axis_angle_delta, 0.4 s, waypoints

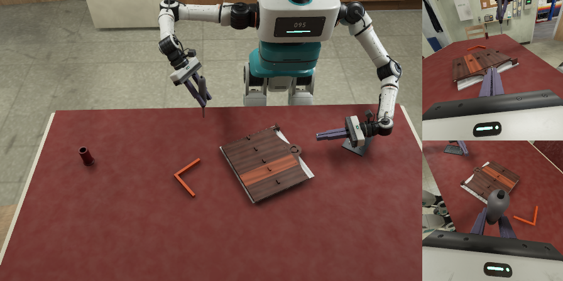R 415 -397 224, 38 52 -76, 80 -60 -1, 31. L 504 80 84, 0 -97 -24, -100 0 0, 2. Base. Camera 1405 -359 1235, -61 -1 -79, 0 100 -2

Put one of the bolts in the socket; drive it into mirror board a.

right position: 0.0 0.0 0.8; gripper: 0.0
left position: 0.0 0.0 0.0; gripper: 0.4
base: 0.0 0.0 0.0
